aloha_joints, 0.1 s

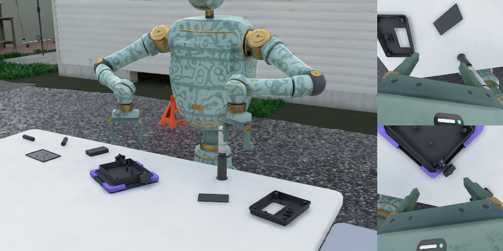R joints 51 55 -76 119 90 -100 63, 350 -240 138, -1 0 -100, 50 -87 0, 110. L joints 49 60 -59 121 104 -112 68, 368 282 205, 0 0 -100, -40 -92 0, 99. Torso joints 410. Base. Camera 1789 910 742, -83 -48 -29, -50 86 -1
[0.847, 1.055, -1.030, 2.114, 1.816, -1.962, 1.180, 0.90, 0.897, 0.956, -1.325, 2.069, 1.564, -1.741, 1.106, 1.00, 0.410, 0.000, 0.000, 0.000]

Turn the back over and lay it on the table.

[0.757, 1.134, -0.980, 2.027, 1.739, -1.826, 1.007, 0.90, 0.897, 0.956, -1.326, 2.069, 1.564, -1.741, 1.106, 1.00, 0.410, 0.000, 0.000, 0.000]
